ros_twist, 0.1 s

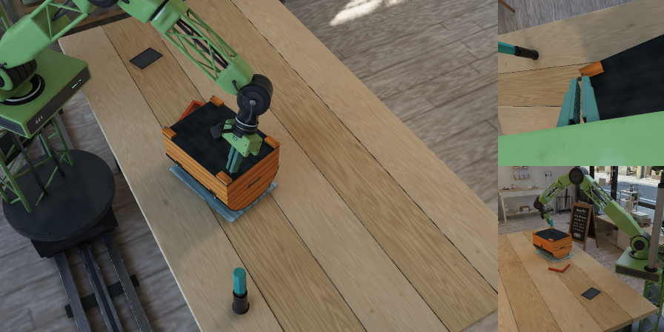R 944 -80 236, -11 -41 -90, -88 46 -10, 6. Base. Camera 1396 -870 1368, -28 57 -77, 90 44 -1

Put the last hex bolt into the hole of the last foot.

twist: {linear: {x: 0.005, y: -0.018, z: -0.007}, angular: {x: -0.53, y: 0.21, z: 0.22}}
gripper: {position: 0.000}
cmd_vel: {linear: {x: 0.000, y: 0.000}, angular: {z: 0.00}}
